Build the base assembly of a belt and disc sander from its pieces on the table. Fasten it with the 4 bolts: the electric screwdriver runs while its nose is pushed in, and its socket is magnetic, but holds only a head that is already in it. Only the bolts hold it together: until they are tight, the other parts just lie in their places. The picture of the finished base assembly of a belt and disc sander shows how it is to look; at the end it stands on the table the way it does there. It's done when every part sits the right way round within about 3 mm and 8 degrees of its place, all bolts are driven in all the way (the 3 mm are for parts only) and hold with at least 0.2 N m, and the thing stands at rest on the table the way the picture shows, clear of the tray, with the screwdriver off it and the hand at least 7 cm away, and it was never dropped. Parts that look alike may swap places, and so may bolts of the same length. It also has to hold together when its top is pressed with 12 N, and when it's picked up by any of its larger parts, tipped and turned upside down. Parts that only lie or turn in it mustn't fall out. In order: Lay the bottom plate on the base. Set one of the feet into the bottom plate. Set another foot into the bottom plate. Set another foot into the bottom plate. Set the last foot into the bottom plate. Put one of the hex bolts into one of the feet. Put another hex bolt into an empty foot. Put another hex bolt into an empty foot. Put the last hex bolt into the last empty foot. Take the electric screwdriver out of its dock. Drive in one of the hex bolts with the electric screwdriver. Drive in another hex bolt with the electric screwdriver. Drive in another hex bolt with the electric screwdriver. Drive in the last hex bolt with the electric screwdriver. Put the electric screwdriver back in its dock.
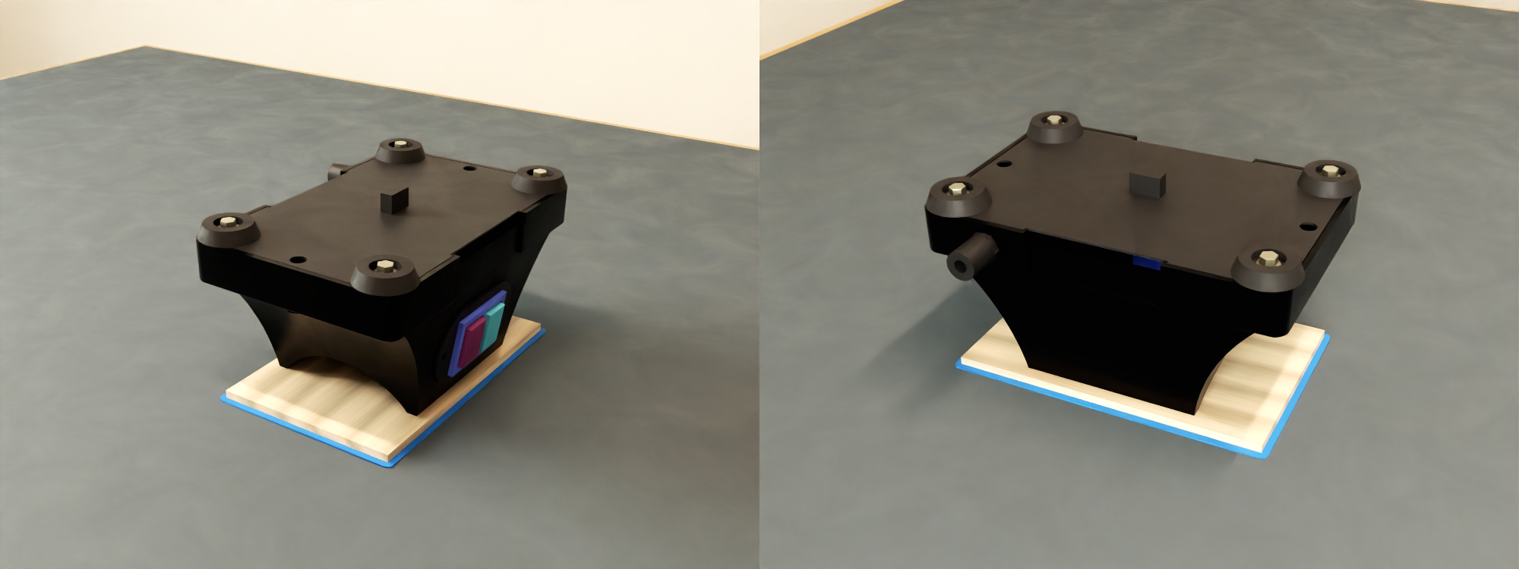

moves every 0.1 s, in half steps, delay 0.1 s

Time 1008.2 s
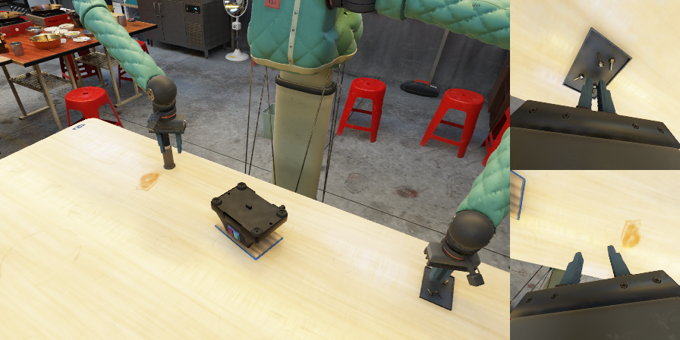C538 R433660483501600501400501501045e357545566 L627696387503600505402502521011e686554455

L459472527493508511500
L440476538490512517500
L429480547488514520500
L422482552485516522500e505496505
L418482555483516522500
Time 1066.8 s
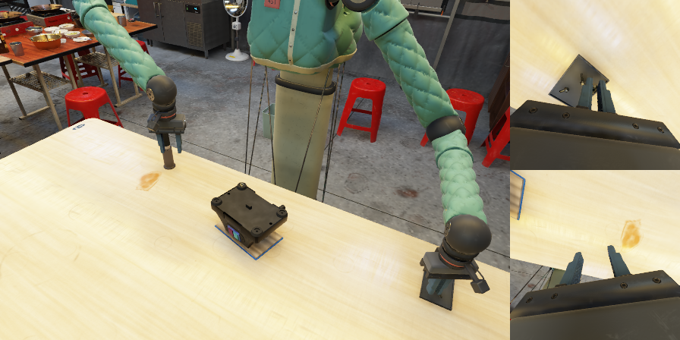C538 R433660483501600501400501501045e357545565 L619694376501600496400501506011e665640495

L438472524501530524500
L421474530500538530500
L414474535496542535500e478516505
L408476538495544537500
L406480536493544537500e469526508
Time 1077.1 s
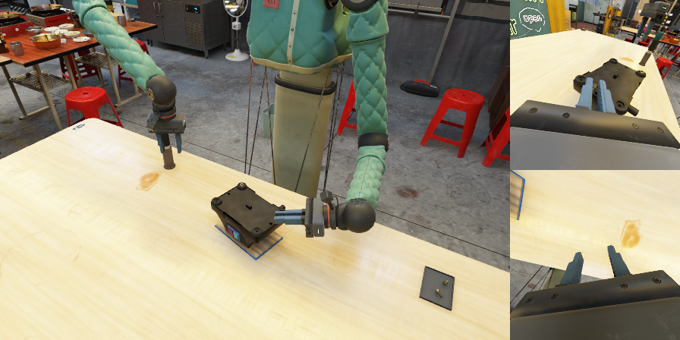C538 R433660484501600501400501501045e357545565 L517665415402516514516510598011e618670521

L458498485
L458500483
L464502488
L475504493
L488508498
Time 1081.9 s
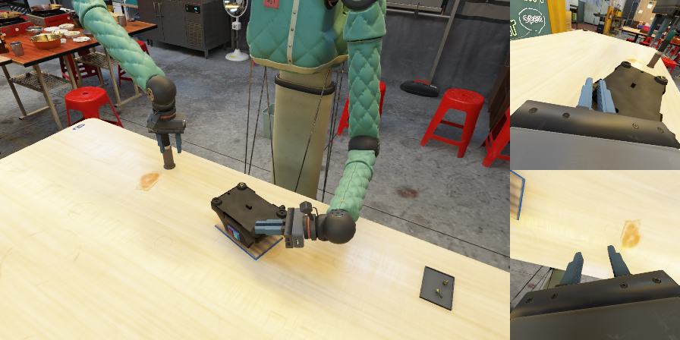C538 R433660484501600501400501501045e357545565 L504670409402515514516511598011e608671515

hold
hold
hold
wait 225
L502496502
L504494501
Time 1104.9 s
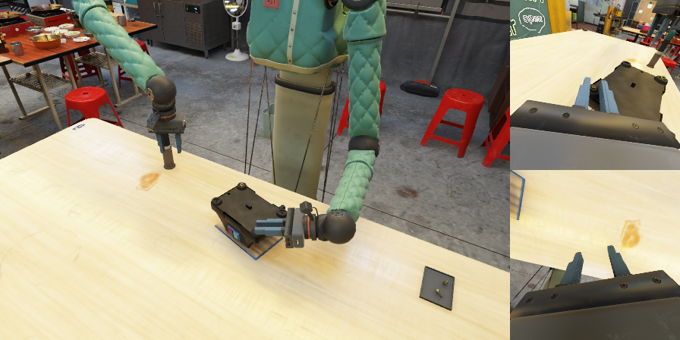C538 R433660484501600501400501501045e357545565 L504670409402515514516511598018e608671515

L510490501
L516488500
L520486498
L522486497
L530488496501500496500
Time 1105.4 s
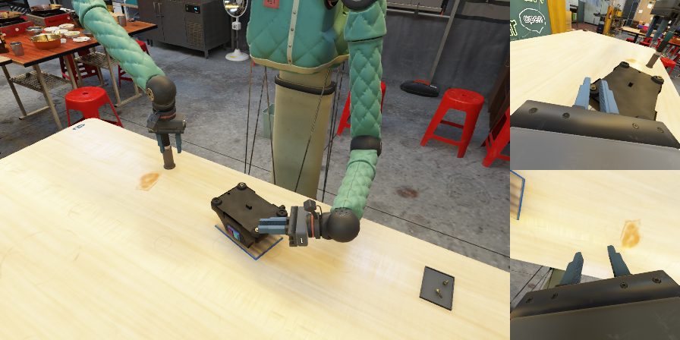C538 R433660484501600501400501501045e357545565 L507668409402515514516511598018e610670515

L541492493503500492500e522492481
L559498489506498483500
L575504489509498477500
L591510489510498470500e567474471
L596518490512496466500
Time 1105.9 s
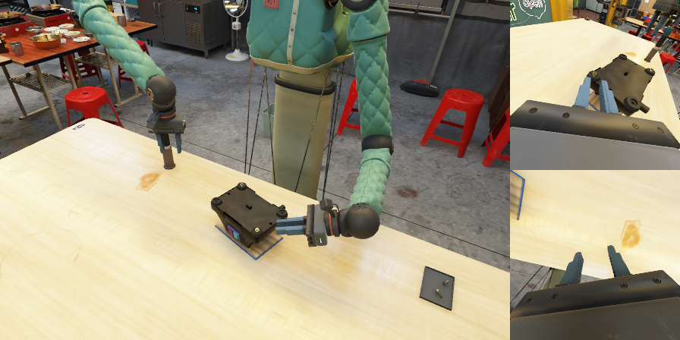C538 R433660484501600501400501501045e357545565 L521667406405527514516504599018e622667512

L596520490514494464500
L597520486511492462500e571464469
L597518484509492463500
L601518483511492462503e563460470
L601516483509490463500
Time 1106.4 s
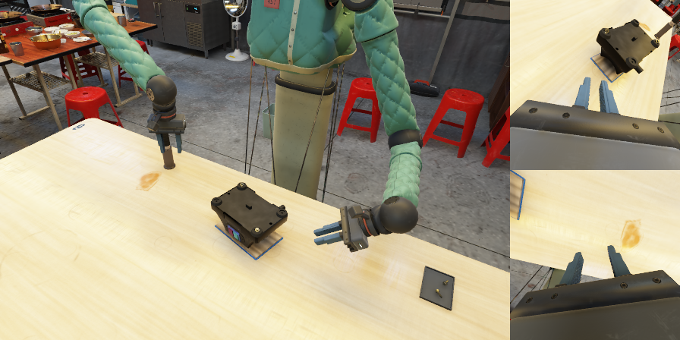C538 R433660484501600501400501501045e357545565 L547673402418556513508489599018e643658507

L602516481507488463500e555458473
L599516484508488465496
L599516486507488463496
L597514488505488463500e545460476
L601512487505486463506
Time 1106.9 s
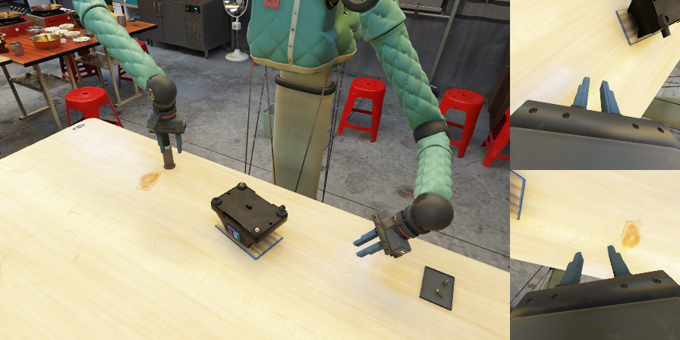C538 R433660483501600501400501501045e357545565 L575678397440579511492480598021e661646502

L601512487503484463500e540460481
L601510483501484464500
L603512483501484462500e534460480
L601514483499484462500
L597514484498484464503e526466483
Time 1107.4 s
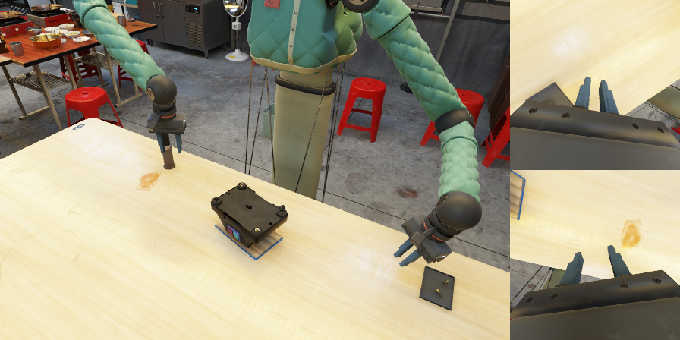C538 R433660483501600501400501501045e357545565 L603683392470595507470484594017e674635499

L601512483498484464500
L595510486498484466496e520470483
L581508490497486472500
L562504494495490478500
L540500497496494484500
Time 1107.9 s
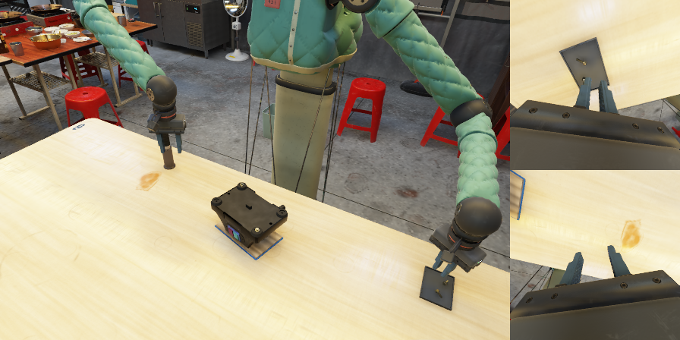C538 R433660483501600501400501501045e357545565 L629687387500600503454497589016e682625497

L520500499
L506498501
hold
hold
hold
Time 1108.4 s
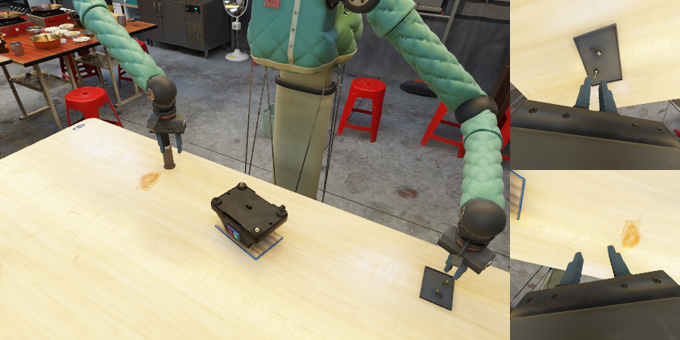C538 R433660483501600501400501501045e357545565 L635688386506600501451502587016e684623497

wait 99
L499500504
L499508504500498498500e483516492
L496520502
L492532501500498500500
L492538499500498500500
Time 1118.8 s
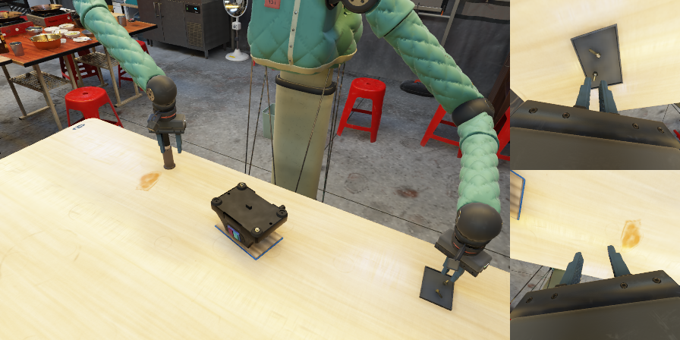C538 R433660483501600501400501501045e357545565 L634692386507600502450502587016e682625497

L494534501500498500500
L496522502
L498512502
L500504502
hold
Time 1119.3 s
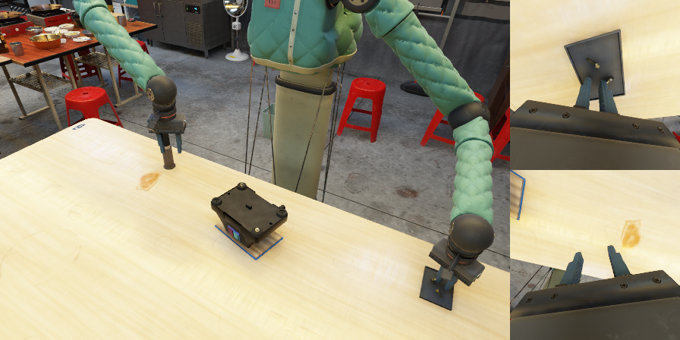C538 R433660483501600501400501501045e357545565 L633699386507600502449502586016e680627497

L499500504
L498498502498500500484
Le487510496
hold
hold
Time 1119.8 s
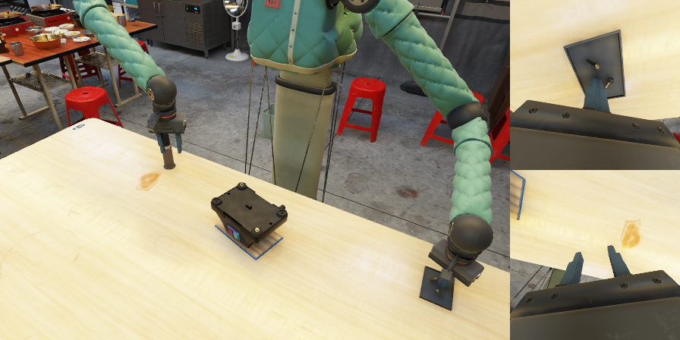C538 R433660483501600501400501501045e357545565 L633700386507600501449502586000e679628497

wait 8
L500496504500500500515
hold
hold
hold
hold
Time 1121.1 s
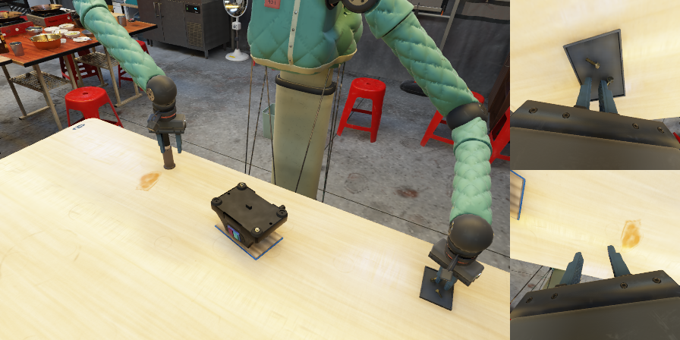C538 R433660483501600501400501501045e357545565 L633700386507600501449502586015e679628497

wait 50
L498494502
L498492502
L500486502
L502480502
L502474502
L500470504
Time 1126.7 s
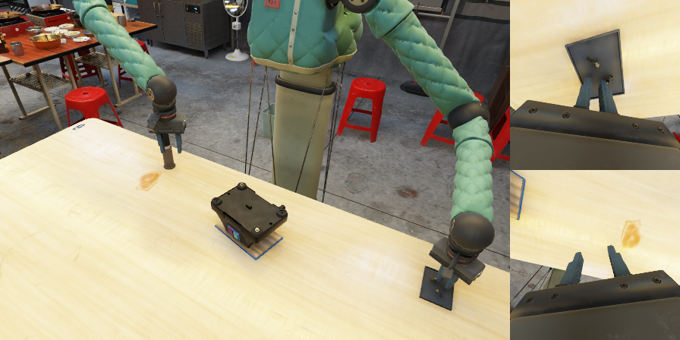C538 R433660483501600501400501501045e357545565 L633697386507600501449502586015e680627497

L500466504
L503464506e499496492
L505466505
L505472505
L502480504
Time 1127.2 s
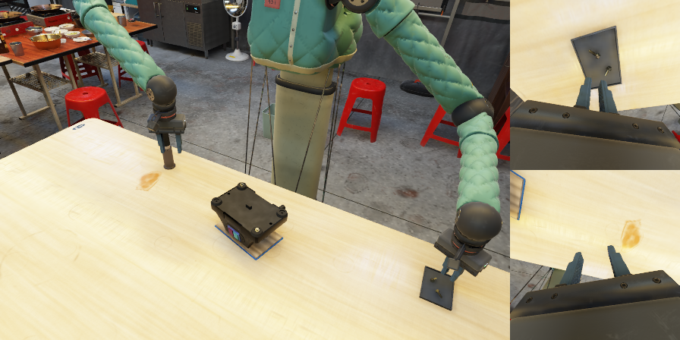C538 R433660483501600501400501501045e357545565 L634689386507600501449502586015e683625497

L500490504
hold
hold
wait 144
L496500502498500502500
L490506503497504504500
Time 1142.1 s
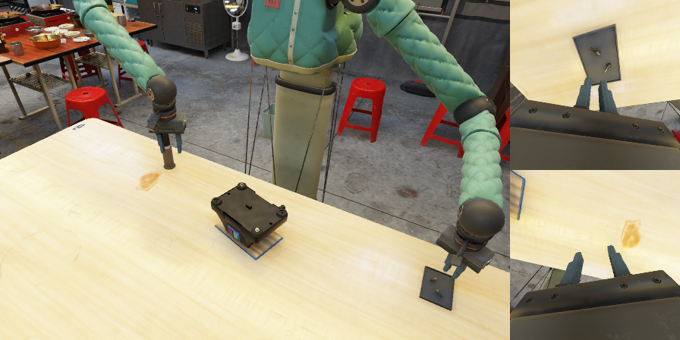C538 R433660483501600501400501501045e357545565 L634687387507600501449502586015e683624497

L483516506495508511500
L475524507492512517500
L471528508490512517500e485530522
L471530508490512517500
L479528507492510513500
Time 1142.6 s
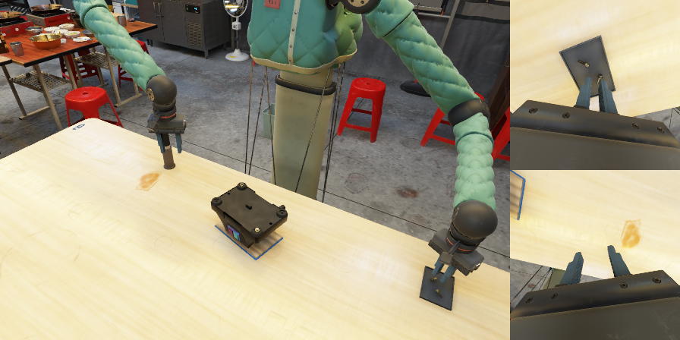C538 R433660483501600501400501501045e357545565 L628694388494600495457502590015e682628502

L487520506495506507500
L493512505497502504500
L498504502
L500500502500500500500
hold
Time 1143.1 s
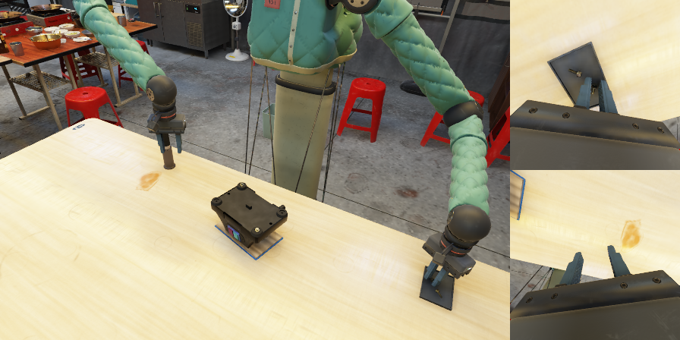C538 R433660483501600501400501501045e357545565 L626699388488599492461503592015e681631506

L499498504
L499498504500500500485
hold
hold
hold
hold
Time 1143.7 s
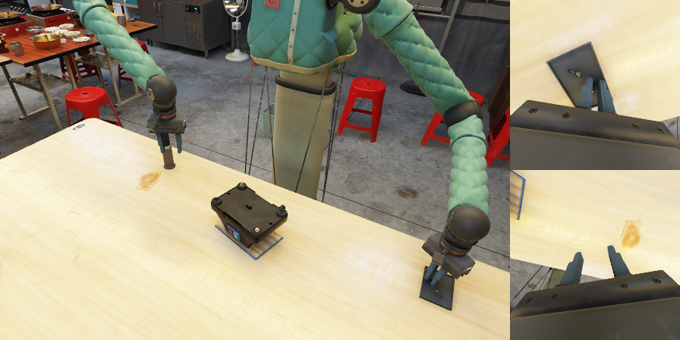C538 R433660483501600501400501501045e357545565 L625699389488599492461503592011e681631505

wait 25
L500496502
L500494502
L500488502
L500482502
L500478504
L499474504e495500493
L493470507500502504500
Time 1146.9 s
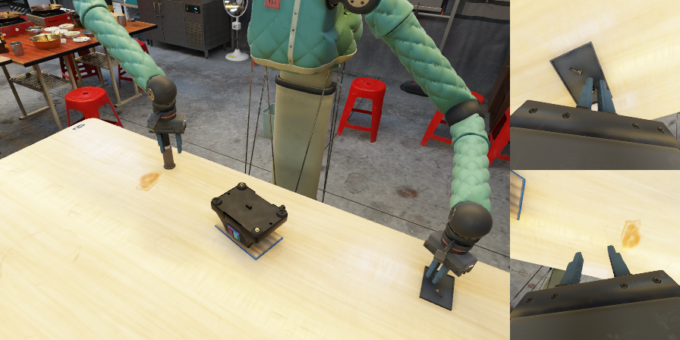C538 R433660483501600501400501501045e357545565 L626696389488599492461503592011e682630505

L479470513503506508500
L464472519504510514500
L441472528505516524500e484518500
L424472536508520531500
L416472541506522535500e470530504
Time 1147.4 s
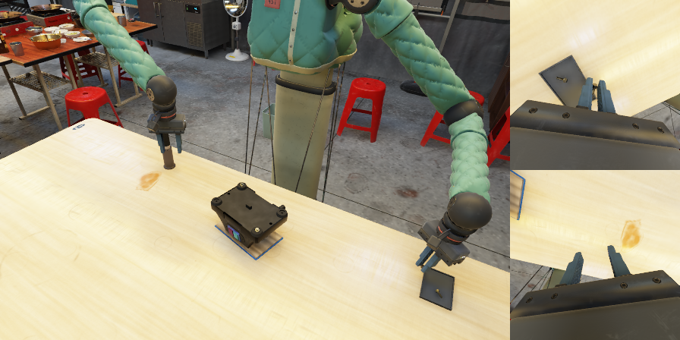C538 R433660483501600501400501501045e357545565 L615689393474596498470494595011e682631507

L413472543505524538500
L413474545505524540500e465536508
L415472545505522540500
L413472545503522542500e455544512
L413472543501520542500
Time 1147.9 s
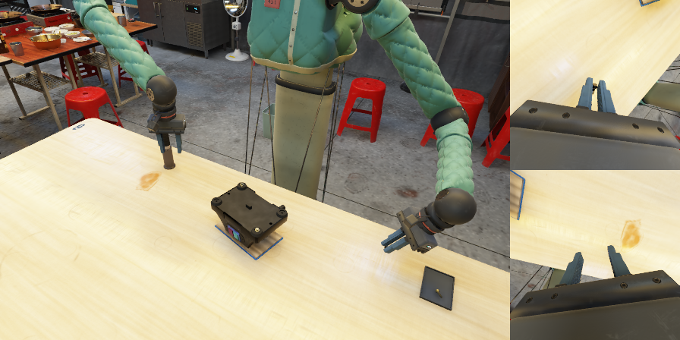C538 R433660483501600501400501501045e357545565 L592682405443581511496484599011e675639511

L413472543499518542500
L413472543497518543500e441546513
L414470541497518543500
L411470543497516543500e431548515
L411470543497514543500
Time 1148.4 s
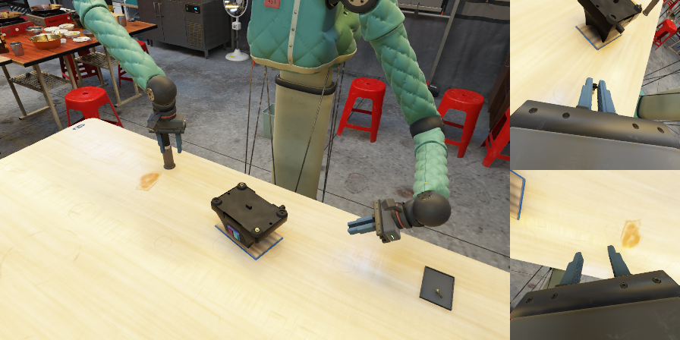C538 R433660483501600501400501501045e357545565 L569675416418553523519488597011e662651517

L413468543495514543500e424548520
L416466541493512543500
L420468540493508543500
L430470537495506539500
L445474531496506531500e436528516
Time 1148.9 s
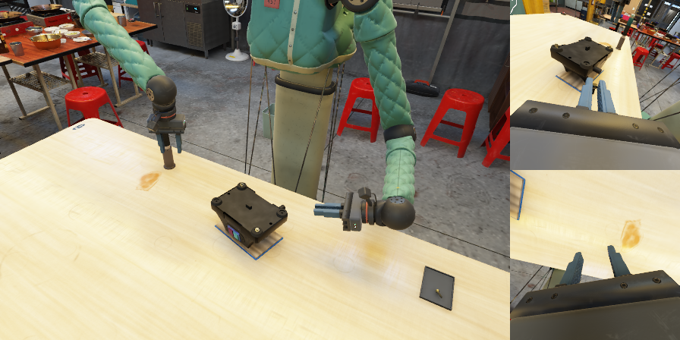C538 R433660483501600501400501501045e357545565 L545667427406518530531504595011e643663525

L463482523497504521500
L479490513500502512500
L493494505
hold
hold
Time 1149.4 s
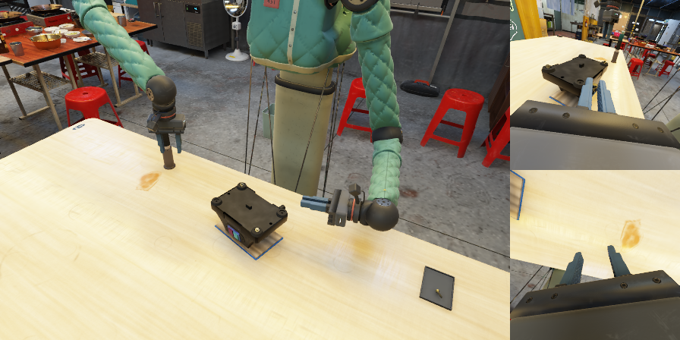C538 R433660484501600501400501501045e357545565 L538664431406506533533510594011e633667529

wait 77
L500498502
L494498501
L486498500
L473498495
L463498493502500500500
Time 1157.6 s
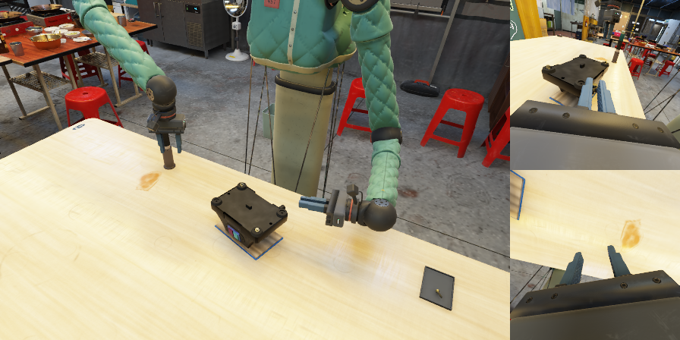C538 R433660484501600501400501501045e357545565 L536665431406506533533510594011e633667528

L457498493
L457502493502500500500
L461504495
L473508497e470506488
L486510502
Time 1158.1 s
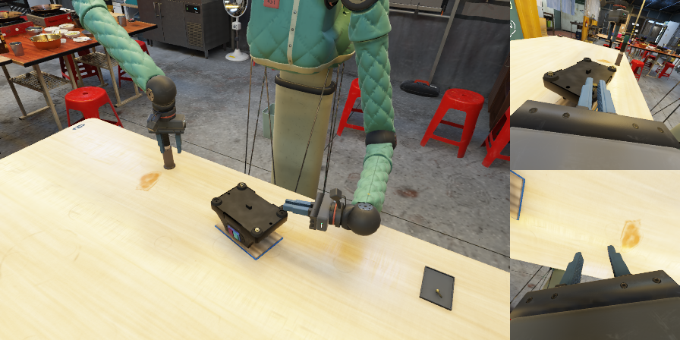C538 R433660483501600501400501501045e357545565 L525666428406505533533508594011e626669524

L496506502
L500502500
hold
hold
hold
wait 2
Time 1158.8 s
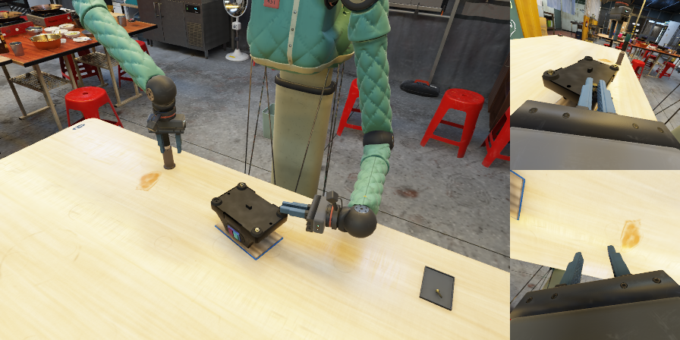C538 R433660484501600501400501501045e357545565 L523668428406505533533508594011e624669524

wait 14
L502500502502500500500
L500502504
hold
L500500502
hold
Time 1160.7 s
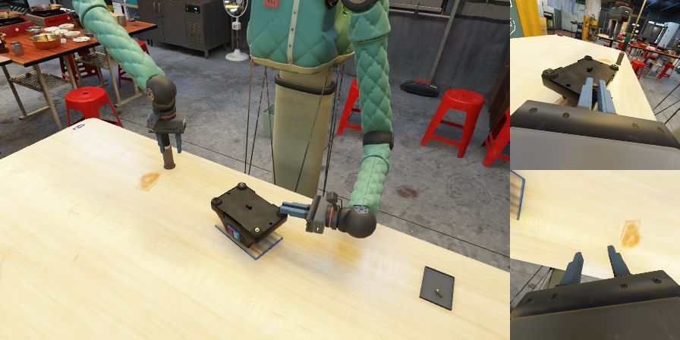C538 R433660484501600501400501501045e357545565 L523668428406505533533507594011e624669524

L500500502
L502500502
L502502500
L500502500
hold
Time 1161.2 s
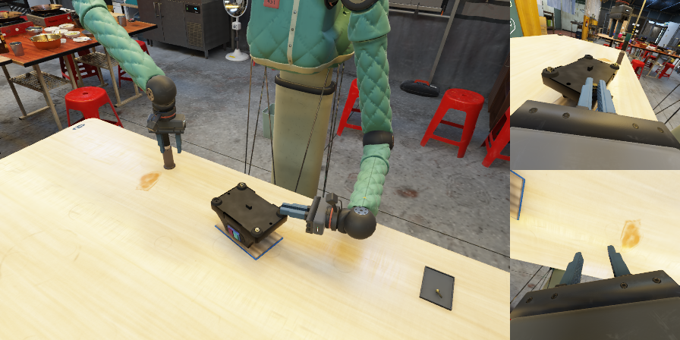C538 R433660484501600501400501501045e357545565 L523669428406505533533507594011e624669524

L500502502
hold
L500502502
hold
hold
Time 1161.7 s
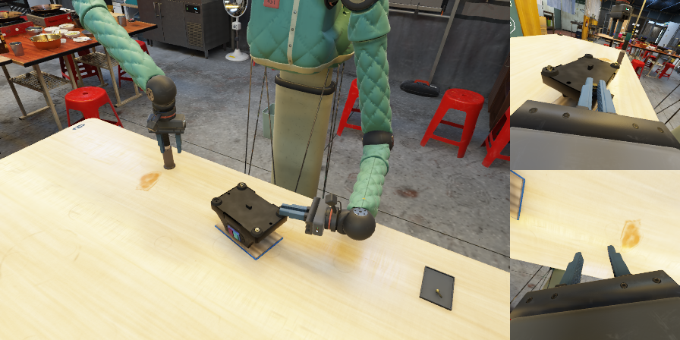C538 R433660484501600501400501501045e357545565 L523670428406505533533507594011e623670524

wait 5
L502498502500500500515
L502498502500500500507
hold
L500500502
hold
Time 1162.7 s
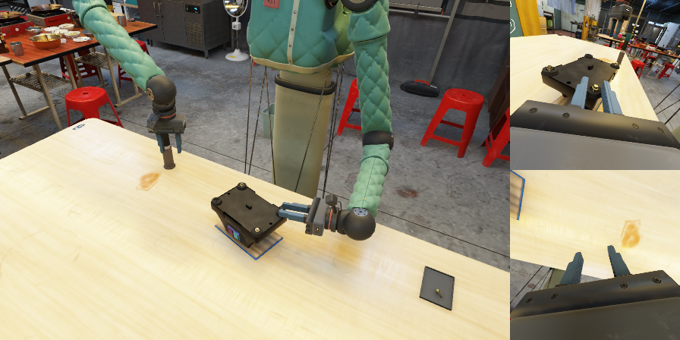C538 R433660484501600501400501501045e357545565 L523670428406505533533507594020e623670524

hold
hold
hold
hold
hold
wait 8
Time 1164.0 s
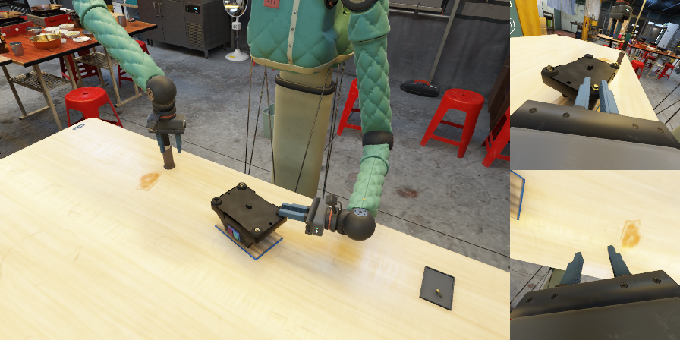C538 R433660484501600501400501501045e357545565 L523670428406505533533507594018e623670524

hold
hold
hold
hold
hold
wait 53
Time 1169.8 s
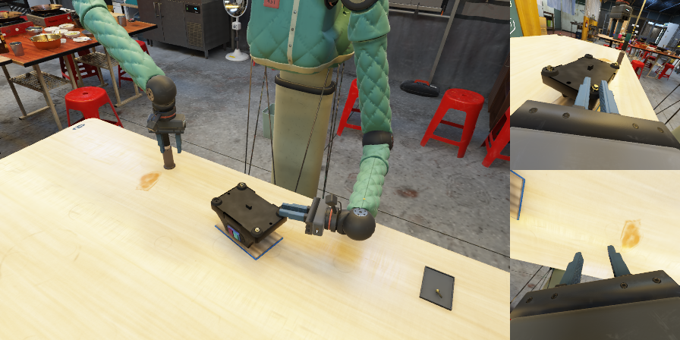C538 R433660484501600501400501501045e357545565 L523670428406505533533507594018e623670524

hold
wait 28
L502498502
L504496500
L508494499
L512492499
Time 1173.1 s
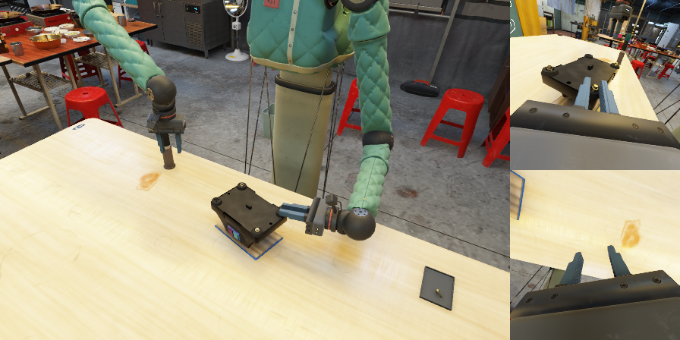C538 R433660484501600501400501501045e357545565 L523670428406505533533507594018e624670524

L516488498
L520486496498500500500
L523488491498500498500
L533490488494500497500
L542494483487500492500e522490479
